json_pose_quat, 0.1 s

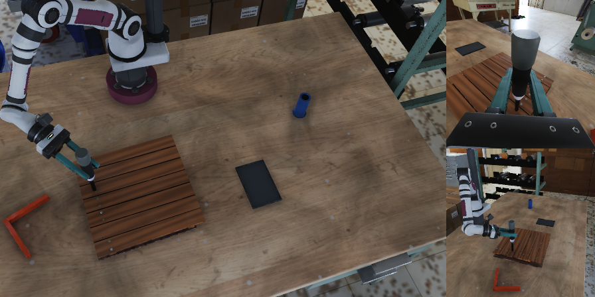R 394 -186 176, 73 60 -32, 64 -77 0, 29. Camera 1003 -117 1210, -47 24 -85, 32 94 8
{"arm": {"position": [0.394, -0.186, 0.176], "rotation": [0.197, -0.765, -0.277, -0.547], "gripper": 0.029}}

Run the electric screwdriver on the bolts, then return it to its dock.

{"arm": {"position": [0.394, -0.186, 0.177], "rotation": [0.198, -0.764, -0.276, -0.548], "gripper": 0.000}}
